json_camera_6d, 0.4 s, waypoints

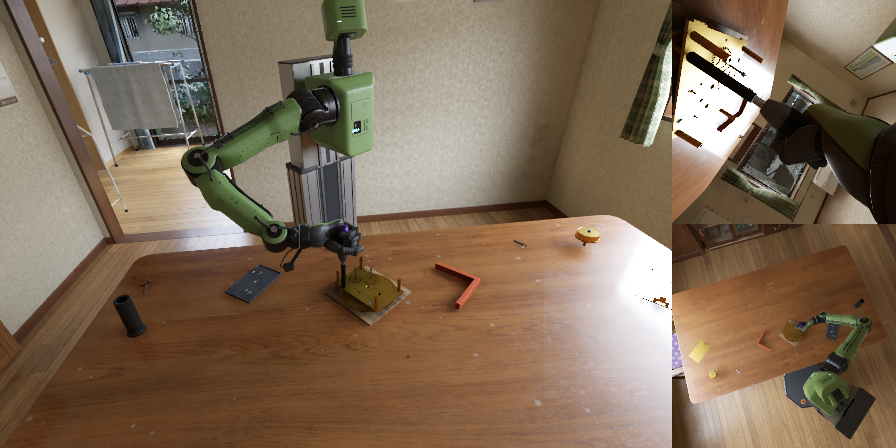R 68 59 877, 84 29 -45, 54 -41 74, 0, tips 35 65 102, 20 38 69, 6 36 68, -9 33 62. Base. Camera 1440, -6 -86 -51
{"arm": {"position": [0.068, 0.059, 0.877], "rotation": [-0.030, 0.861, 0.507, 0.535, -0.414, 0.736], "gripper": 0.000, "thumb": [0.035, 0.065, 0.102], "index": [0.020, 0.038, 0.069], "middle": [0.006, 0.036, 0.068], "ring": [-0.009, 0.033, 0.062]}, "base": [0.000, 0.000, 0.000]}

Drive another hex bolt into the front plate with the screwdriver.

{"arm": {"position": [0.072, 0.003, 0.862], "rotation": [-0.012, 0.868, 0.496, 0.305, -0.469, 0.829], "gripper": 0.000, "thumb": [0.034, 0.070, 0.099], "index": [0.021, 0.046, 0.056], "middle": [0.005, 0.043, 0.058], "ring": [-0.009, 0.043, 0.053]}, "base": [0.000, 0.000, 0.000]}
